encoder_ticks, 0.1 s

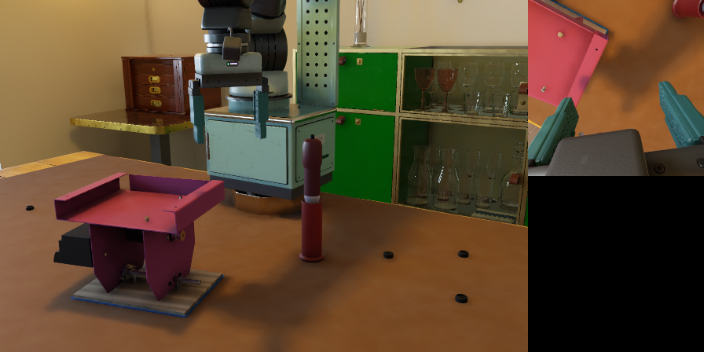R joints -53 32 -30 103 21 50 139, 412 209 266, 0 0 -100, -81 59 0, 90. Camera 1062 734 417, -79 -56 -26, -57 82 -2
1451,2417,1706,3223,2282,2613,3631,90

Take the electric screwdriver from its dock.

1426,2368,1742,3270,2238,2596,3528,94
